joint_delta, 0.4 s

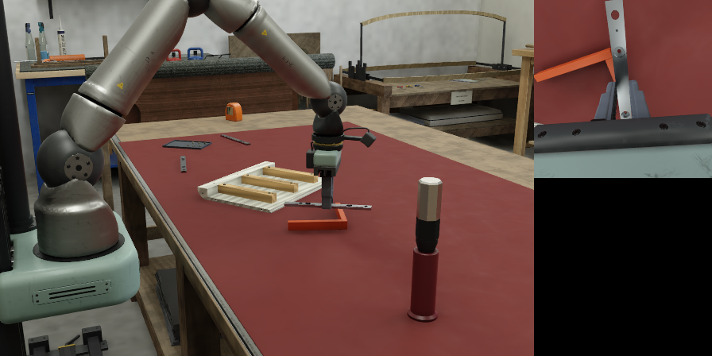R joints -10 34 -10 101 8 46 29, 565 18 68, 0 0 -100, -54 -84 0, 16. Torso joints 429. Base. Camera -17 -1147 496, 34 90 -28, 93 -36 -2

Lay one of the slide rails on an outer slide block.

R379472487542504487674484 B500500500
